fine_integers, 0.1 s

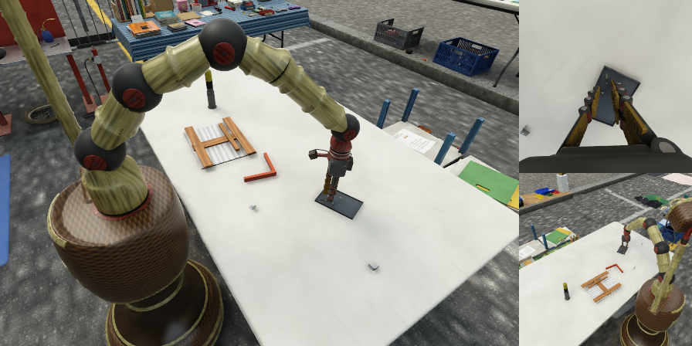R 662 -279 48, 0 0 -100, 64 77 0, 24. Base. Camera 77 -776 814, 38 63 -68, 86 -52 -1
66247,-27893,4796,-10741,-29484,-6,2399,0,0,0

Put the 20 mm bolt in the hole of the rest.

66229,-27787,4399,-10744,-29497,3,1100,-3,-12,-4
